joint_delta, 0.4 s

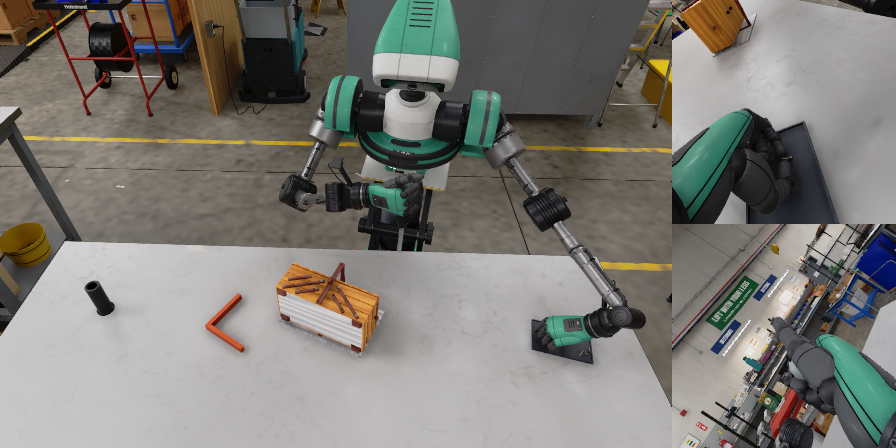R joints 54 18 -31 103 117 -47 42, 441 87 431, -62 75 23, 78 61 12, 0, tips 68 95 79, 21 33 69, 5 30 60, -12 28 55, -27 35 67. L joints 61 41 -15 30 68 -108 -105, 484 471 0, -21 -2 -98, -11 99 0, 0, tips 17 -36 106, 19 -58 108, 7 -44 75, -10 -41 66, -21 -39 59. Torso joints 204. Base. Camera 1273 101 1053, -70 -19 -69, -26 97 -1

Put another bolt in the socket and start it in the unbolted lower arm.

R503500499498499499500500t497501500i500501495m500503498r500502497l500502497 L514493492469492509483499t500500500i499500500m500500500r500500500l500500500 B500500500
